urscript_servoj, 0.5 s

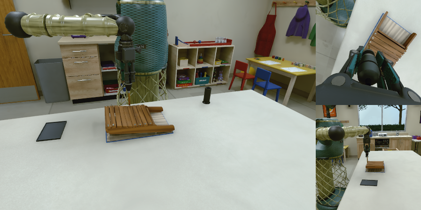R joints 93 42 90 127 93 90 151, 560 -67 217, 0 0 -100, 91 41 0, 35. Torso joints 633. Base. Camera 1463 4 517, -89 8 -45, 8 100 2
servoj([1.6314, 0.7330, 1.5678, 2.2139, 1.6285, 1.5728, 2.6296])
rq_move(175)
set_torso([0.633])
set_base([0.000, 0.000, 0.0000])

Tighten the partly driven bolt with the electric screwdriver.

servoj([1.6272, 0.7353, 1.5735, 2.2149, 1.6295, 1.5761, 2.2129])
rq_move(197)
set_torso([0.634])
set_base([0.000, 0.000, 0.0001])
